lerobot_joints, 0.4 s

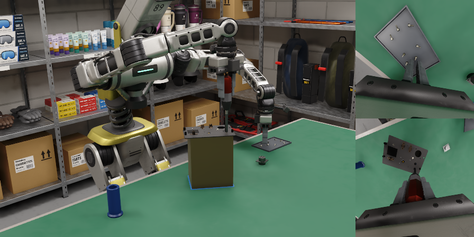R joints 112 -3 -90 54 -72 102 -116, 486 45 1084, 0 -1 -100, 8 100 -1, 33. L joints 56 82 -76 105 -100 72 63, 358 421 789, 0 0 -100, 63 -78 0, 9. Torso joints 367. Base. Camera 1397 -947 1420, -73 62 -30, 66 75 -4
{"right_j1.pos": 111.7, "right_j2.pos": -3.2, "right_j3.pos": -90.1, "right_j4.pos": 54.1, "right_j5.pos": -71.6, "right_j6.pos": 101.5, "right_j7.pos": -116.0, "right_grip.pos": 30, "left_j1.pos": 55.5, "left_j2.pos": 82.3, "left_j3.pos": -76.1, "left_j4.pos": 105.1, "left_j5.pos": -99.7, "left_j6.pos": 71.6, "left_j7.pos": 62.5, "left_grip.pos": 8, "t1.pos": 367.1, "forward.pos": 0.0, "left.pos": 0.0, "turn_left.pos": 0.0}

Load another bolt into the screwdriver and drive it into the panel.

{"right_j1.pos": 111.3, "right_j2.pos": -3.0, "right_j3.pos": -90.2, "right_j4.pos": 54.7, "right_j5.pos": -71.6, "right_j6.pos": 101.1, "right_j7.pos": -115.7, "right_grip.pos": 21, "left_j1.pos": 55.5, "left_j2.pos": 82.3, "left_j3.pos": -76.1, "left_j4.pos": 105.1, "left_j5.pos": -99.7, "left_j6.pos": 71.7, "left_j7.pos": 62.5, "left_grip.pos": 9, "t1.pos": 366.9, "forward.pos": -0.1, "left.pos": 0.0, "turn_left.pos": 0.0}
